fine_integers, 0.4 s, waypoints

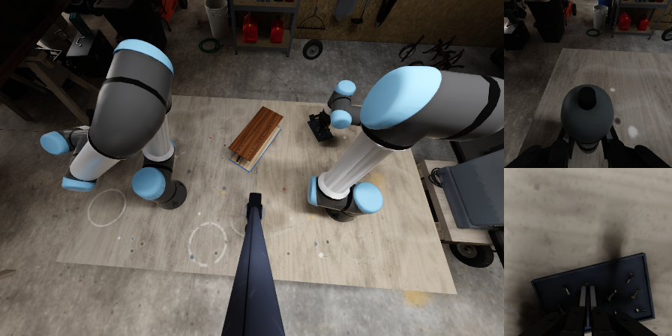R 494 -346 32, 0 0 -100, 99 15 0, 2. L 337 703 150, 72 7 -69, 9 -100 0, 31. Camera -103 4 839, 37 3 -93, 7 -100 0
49355,-34609,3161,-20477,-23801,-41,225,33697,70336,14990,-28510,-1320,-12110,3110

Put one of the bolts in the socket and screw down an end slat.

49421,-34584,7459,-20591,-23720,-59,157,33689,70341,19617,-28578,-1203,-12037,1022
